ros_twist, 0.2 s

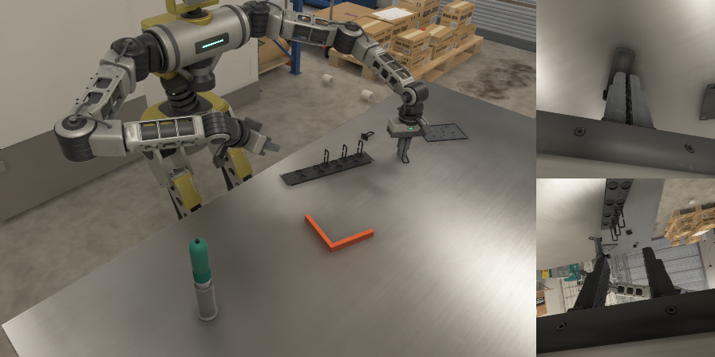R 384 -50 950, 0 81 -58, -100 0 0, 39. L 542 394 781, 1 0 -100, -64 -77 -1, 3. Base. Camera 1062 -726 1590, -56 55 -62, 70 71 0

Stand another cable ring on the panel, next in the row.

right_twist: {linear: {x: 0.002, y: -0.001, z: 0.001}, angular: {x: -0.04, y: -0.35, z: 0.26}}
right_gripper: {position: 0.039}
left_twist: {linear: {x: -0.003, y: -0.004, z: 0.035}, angular: {x: 0.00, y: 0.00, z: 0.00}}
left_gripper: {position: 0.000}
cmd_vel: {linear: {x: 0.000, y: 0.000}, angular: {z: 0.00}}
